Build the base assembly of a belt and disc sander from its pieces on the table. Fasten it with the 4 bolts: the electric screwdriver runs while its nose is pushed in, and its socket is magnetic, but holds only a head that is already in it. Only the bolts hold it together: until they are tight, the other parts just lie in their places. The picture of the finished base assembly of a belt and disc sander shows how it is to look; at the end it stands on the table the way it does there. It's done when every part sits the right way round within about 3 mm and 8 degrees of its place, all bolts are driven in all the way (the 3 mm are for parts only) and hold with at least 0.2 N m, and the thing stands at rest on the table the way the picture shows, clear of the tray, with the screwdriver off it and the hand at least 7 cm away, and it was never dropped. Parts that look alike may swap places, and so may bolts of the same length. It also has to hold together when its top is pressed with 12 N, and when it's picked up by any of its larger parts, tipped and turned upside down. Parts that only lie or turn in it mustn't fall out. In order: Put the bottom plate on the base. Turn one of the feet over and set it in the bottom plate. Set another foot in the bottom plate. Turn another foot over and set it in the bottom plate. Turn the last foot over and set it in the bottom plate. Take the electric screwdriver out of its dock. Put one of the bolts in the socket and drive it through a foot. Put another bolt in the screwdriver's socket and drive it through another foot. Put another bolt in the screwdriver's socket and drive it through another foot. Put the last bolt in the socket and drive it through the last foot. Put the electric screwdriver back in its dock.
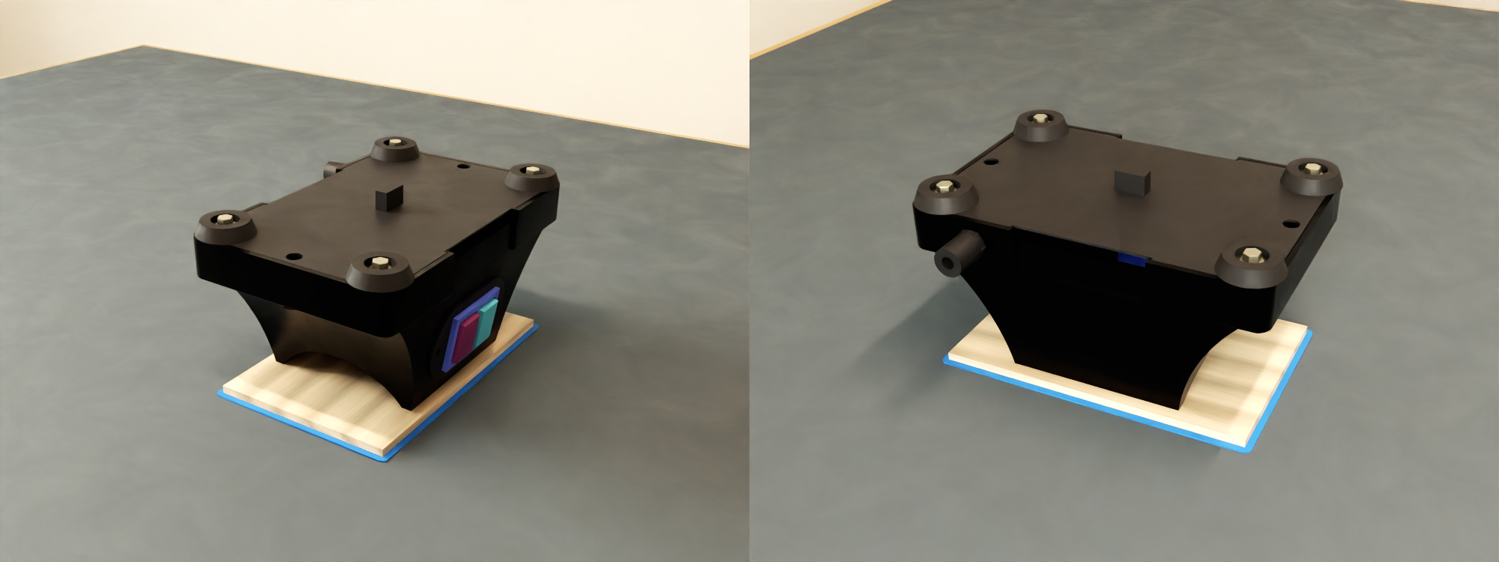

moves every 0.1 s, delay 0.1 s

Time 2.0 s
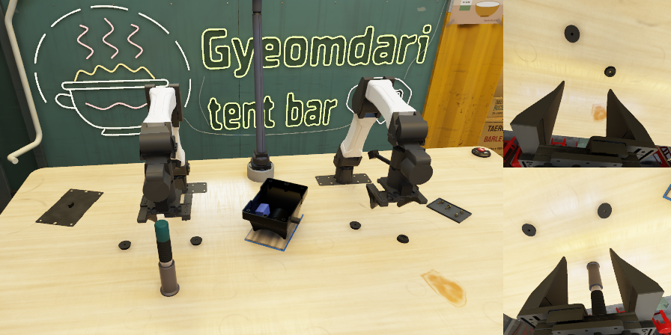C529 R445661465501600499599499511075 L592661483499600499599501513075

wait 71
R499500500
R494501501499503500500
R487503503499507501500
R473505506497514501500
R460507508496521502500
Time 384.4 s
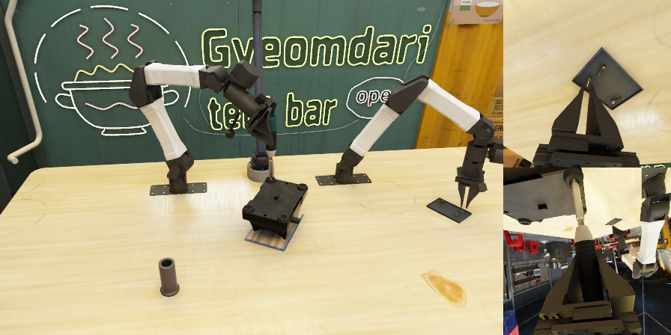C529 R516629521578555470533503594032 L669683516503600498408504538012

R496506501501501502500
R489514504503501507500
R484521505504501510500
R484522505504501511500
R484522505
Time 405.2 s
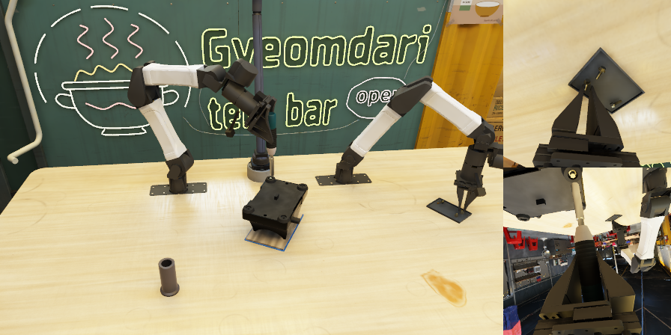C529 R516627520580552469534503594032 L668687516499600500407500538012

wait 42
L501501500
L501502500
L502504500
L502505499500500500489
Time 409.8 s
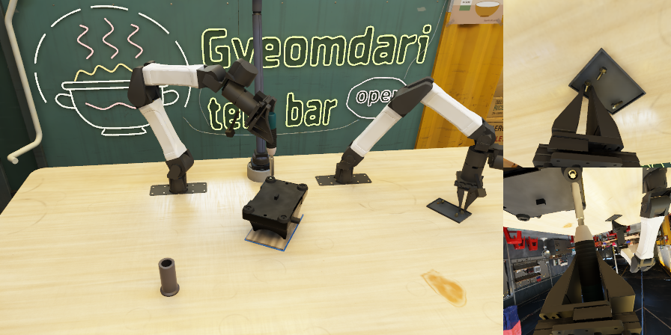C529 R516627520580552469534503594032 L669688516499600500407499538012

hold
hold
hold
hold
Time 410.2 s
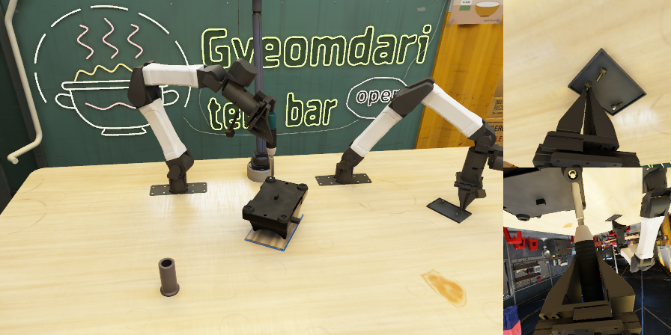C529 R516627520580552469534503594032 L668688516498600500407499538004

L502500499499500499500
L502498499
L501492499498500497500
L501487500498500496500
L501484500498500496500
L502485500498500496500
L501490500
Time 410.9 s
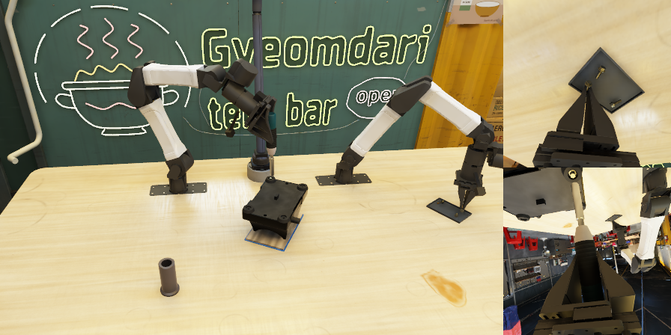C529 R516627520580552469534503594032 L669685516502600499407502538004

hold
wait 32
R505491498499500496500 L499498500
R505488497499502494500 L496494498498500500500
R507485493500505492500 L490490495495501500500
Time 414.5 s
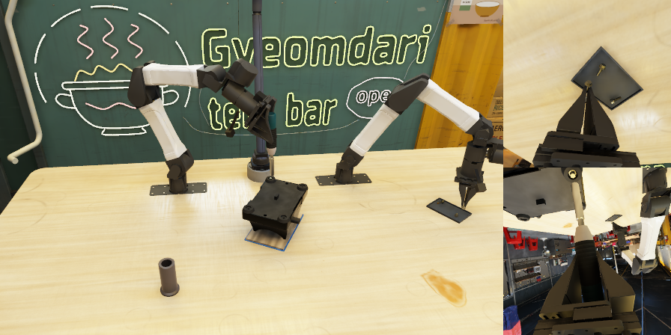C529 R516627520580552469534503594032 L669683516503600498408504538004

R513480485503512489500 L479485488491502500500
R521476475506520485500 L468482480488504502500
R531473464509527481500 L458480473485505503500
R538473457510532478500 L451480469483507505500
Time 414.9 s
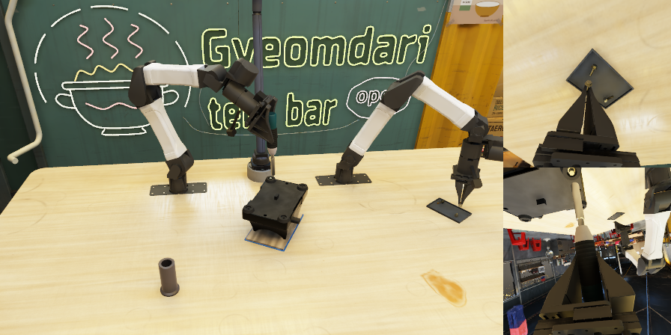C529 R517626517578551464542499591032 L662680514502600492409505540004

R542474452511534476500 L446481469483507506500
R544475451511535474500 L444482469483508506500
R543476452510534473500 L442483471483509507500
R542477454510533472500 L441483473483509507500
